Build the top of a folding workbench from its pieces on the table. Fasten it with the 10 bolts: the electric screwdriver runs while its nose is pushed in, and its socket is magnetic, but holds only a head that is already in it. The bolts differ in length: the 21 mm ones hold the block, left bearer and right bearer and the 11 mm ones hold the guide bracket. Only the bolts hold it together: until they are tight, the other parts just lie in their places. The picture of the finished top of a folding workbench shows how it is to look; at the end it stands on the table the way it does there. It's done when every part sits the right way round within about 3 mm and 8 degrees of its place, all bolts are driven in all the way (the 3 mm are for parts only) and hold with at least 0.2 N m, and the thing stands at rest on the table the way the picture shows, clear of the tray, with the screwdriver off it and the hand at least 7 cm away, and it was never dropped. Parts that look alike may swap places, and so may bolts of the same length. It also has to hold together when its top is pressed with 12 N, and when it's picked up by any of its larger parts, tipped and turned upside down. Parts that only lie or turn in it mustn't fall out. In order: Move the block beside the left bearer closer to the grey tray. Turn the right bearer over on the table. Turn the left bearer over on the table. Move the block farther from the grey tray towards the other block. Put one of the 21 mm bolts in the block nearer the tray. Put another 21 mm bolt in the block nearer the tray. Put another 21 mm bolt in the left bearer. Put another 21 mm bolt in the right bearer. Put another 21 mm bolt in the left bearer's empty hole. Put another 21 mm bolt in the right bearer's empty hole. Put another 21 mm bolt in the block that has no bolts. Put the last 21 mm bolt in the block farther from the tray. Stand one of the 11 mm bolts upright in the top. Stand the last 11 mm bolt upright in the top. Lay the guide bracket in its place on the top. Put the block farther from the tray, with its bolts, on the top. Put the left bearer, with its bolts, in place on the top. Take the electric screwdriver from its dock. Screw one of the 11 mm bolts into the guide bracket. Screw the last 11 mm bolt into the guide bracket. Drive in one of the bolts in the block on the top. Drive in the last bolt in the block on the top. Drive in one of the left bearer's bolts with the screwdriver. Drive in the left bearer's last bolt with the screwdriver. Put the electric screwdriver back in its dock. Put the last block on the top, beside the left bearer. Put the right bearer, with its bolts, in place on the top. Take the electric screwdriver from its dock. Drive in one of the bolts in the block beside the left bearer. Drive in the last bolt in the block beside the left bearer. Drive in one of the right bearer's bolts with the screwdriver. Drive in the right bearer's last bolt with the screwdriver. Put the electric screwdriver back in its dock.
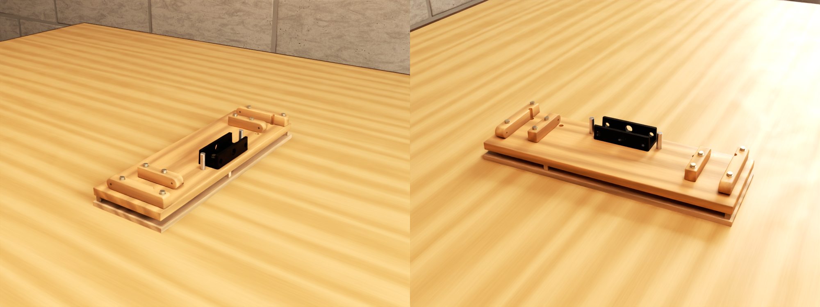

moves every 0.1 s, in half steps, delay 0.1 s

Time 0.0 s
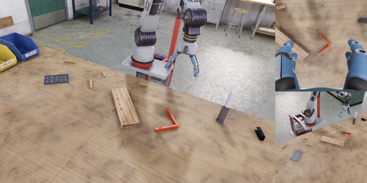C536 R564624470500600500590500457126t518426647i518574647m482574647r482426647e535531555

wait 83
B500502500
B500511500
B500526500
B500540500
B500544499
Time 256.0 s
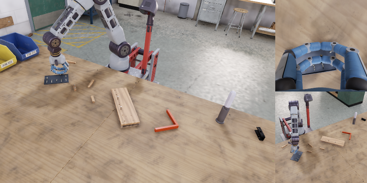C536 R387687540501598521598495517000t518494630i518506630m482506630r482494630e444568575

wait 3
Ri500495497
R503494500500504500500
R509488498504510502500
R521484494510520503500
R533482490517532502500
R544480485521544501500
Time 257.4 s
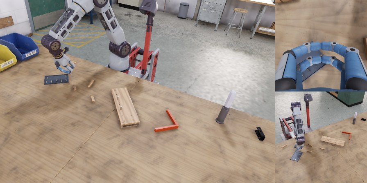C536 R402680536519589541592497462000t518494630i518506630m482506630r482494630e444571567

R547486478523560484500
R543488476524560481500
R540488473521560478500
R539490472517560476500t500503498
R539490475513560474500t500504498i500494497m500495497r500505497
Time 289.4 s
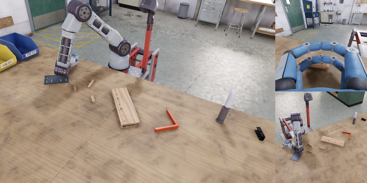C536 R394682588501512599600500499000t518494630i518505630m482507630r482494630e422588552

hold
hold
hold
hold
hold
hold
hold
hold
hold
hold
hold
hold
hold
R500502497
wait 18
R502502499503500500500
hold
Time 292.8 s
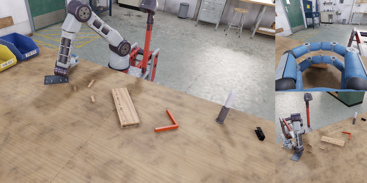C536 R394682588501512599600500499000t518494630i518505630m482507630r482494630e422589552

R500500500
hold
hold
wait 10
R500502500
R500504500
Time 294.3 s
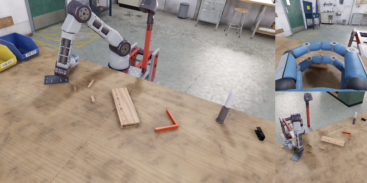C536 R395682588501511599600500499000t518494630i518505630m482507630r482494630e422589552

R500506500
hold
hold
hold
hold
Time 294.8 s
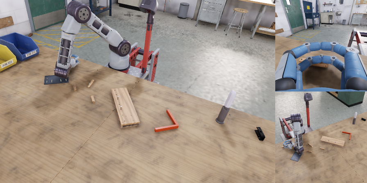C536 R395683588501511599600500499000t518494630i518505630m482507630r482494630e422590551

hold
hold
hold
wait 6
R500502500
R500504500
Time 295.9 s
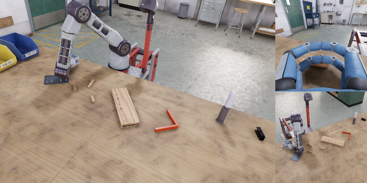C536 R395683588501511599600500499000t518494630i518505630m482507630r482494630e422589551

R500504500
hold
hold
hold
hold
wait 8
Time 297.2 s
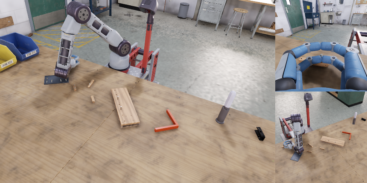C536 R395684588501511599600500499000t518494630i518505630m482507630r482494630e421590551

hold
Rt500503498i500494497m500493496r500506496
Rt500499499i500500499m500499498r500501498
Rt500494501i500507501m500505500r500494500
Rt500492501i500509501m500507501r500492501
Rt500494501m500508501r500492501
hold
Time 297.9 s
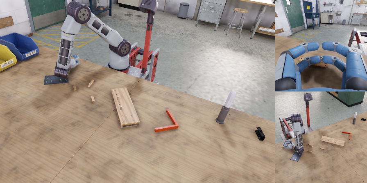C536 R395684588501511599600500499008t518487631i518511630m482511630r482488630e421590551

Rm500502500r500498500
hold
hold
hold
hold
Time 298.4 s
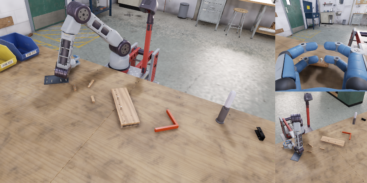C536 R395684588501511599600500499013t518485631i518514631m482515630r482485631e421590551

hold
hold
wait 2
R498498501
R498494501
R500484500
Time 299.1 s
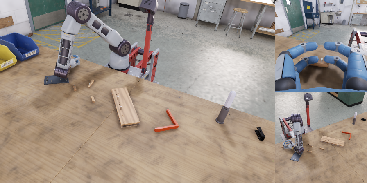C536 R394684588501511599600500499013t518485631i518514631m482515630r482485631e421590551

R502476499
R503476498
R502480499
R502488499
hold
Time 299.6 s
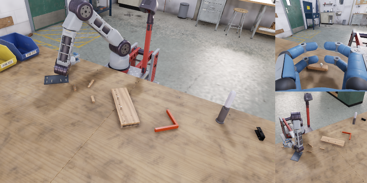C536 R395678588501511599600500499013t518485631i518514631m482515630r482485631e424586553

hold
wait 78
R500498500t500502500i500498500m500498500r500502500
R499490498t500503499i500496498m500497499r500503499
R497482492494498499500t500505498i500493497m500494497r500506497
R494476482487498500500t500501500i500501500m500499500r500501500
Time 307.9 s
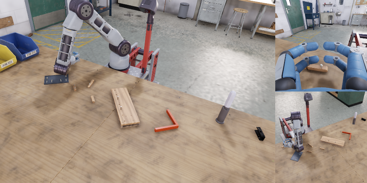C536 R395677587501512599600500499008t518488630i518512630m482513630r482487630e425585554

R490476465479496499500t500499501i500502501
R482478445469492499500m500502502
R478484431459490499500
R479490422452488497500
R478494418451488496500
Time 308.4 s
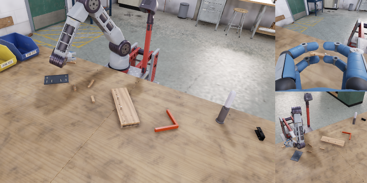C536 R390672574495538592600500506009t518488631i518512630m482512631r482488630e434576559

R475496417449488494500
R474502419449488494500
R475512420449488494500
R477522419449488494500
R475526420449488494500
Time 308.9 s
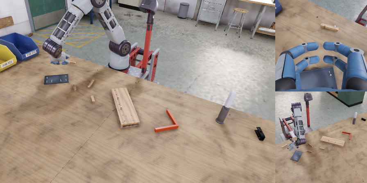C536 R384675552489575566599500517009t518487631i518512630m482512631r482488630e442570565

R475530420449486494500
R474534421451486493500
R476536427457488494500
R480534442464490493500
R485528458473494495500
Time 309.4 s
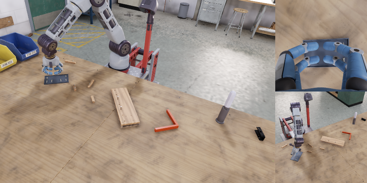C536 R377683531488595529596504527009t518487631i518512630m482512631r482488630e441569567

R490522477485496497500
R495516491492498499500
R498508497
R500502500
hold
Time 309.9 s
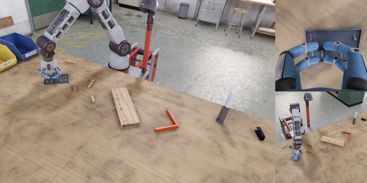C536 R375688526489598518596505529009t518487631i518512630m482512631r482488630e438571567

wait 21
R500504500
R501508502500498500500
R501514504500496500500
R498518504500494500500
R500518503
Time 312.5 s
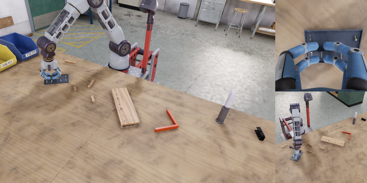C536 R375689526489598518595506530009t518487631i518512630m482512631r482488630e438571566

R500512500
R500506500
hold
hold
hold
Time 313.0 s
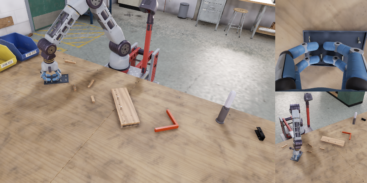C536 R375692526488598518595505532009t518487631i518512630m482512631r482488630e437572566

hold
hold
R500502500
R500506500
R500510500e501512502
R500508500
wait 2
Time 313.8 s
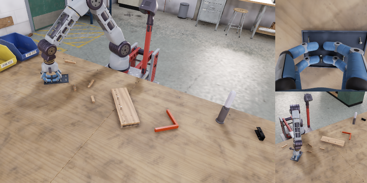C536 R375693526488598518595505532009t518487631i518512630m482512630r482488630e437573566

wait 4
Rt500503499i500498500m500498500r500502500
Rt500506499i500495500m500495500r500505500
Rt500505500
Rt500504500i500495500m500496500r500505500
Rt500503500i500495500m500496500r500505500
Rt500500499i500498499m500499499r500502499
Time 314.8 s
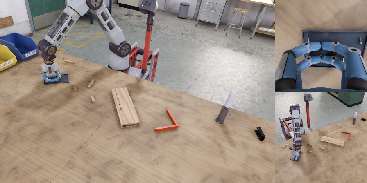C536 R375693526488598518595505532000t518493630i518508631m482507630r482493630e437573566

Rt500502498i500496497m500496498r500504497
R500502500i500496497m500495497r500504497
Rt500503498i500495497m500494497r500506497
Rt500504498i500494497m500493497r500507496
Rm500492496
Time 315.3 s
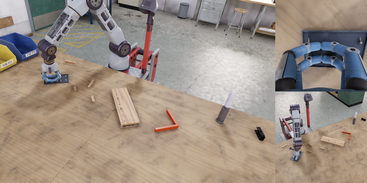C536 R375693526488598518595505532000t518494630i518506630m482507630r482493630e437573566

Rt500504498i500493496r500508495
hold
R500498500
R502494499
R499486498
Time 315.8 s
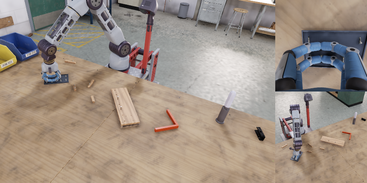C536 R375693526488598518595505532000t518494630i518505629m482507630r482493630e437573566

R499476498
R497472500
R500476500
R498486501
R499494498
